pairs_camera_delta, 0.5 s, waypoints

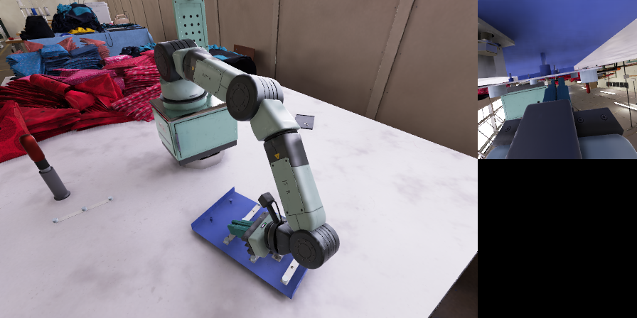R -9 178 613, -69 7 72, -61 48 -63, 6. Camera 553, -3 -82 -58

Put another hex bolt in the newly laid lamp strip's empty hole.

position x=-2 y=+1 z=+2 grip=-3
